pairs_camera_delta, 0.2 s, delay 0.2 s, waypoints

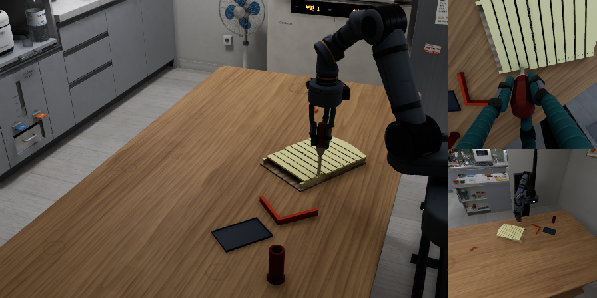R 306 -24 1643, 2 87 50, 44 -45 78, 32. Base. Camera 945, -2 -87 -49

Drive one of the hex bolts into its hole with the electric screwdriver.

position x=+1 y=+6 z=+4 rotation rx=+0.3 ry=-0.5 rz=-0.8 grip=-13 | base forward=+0 left=+1 turn_left=+0.0
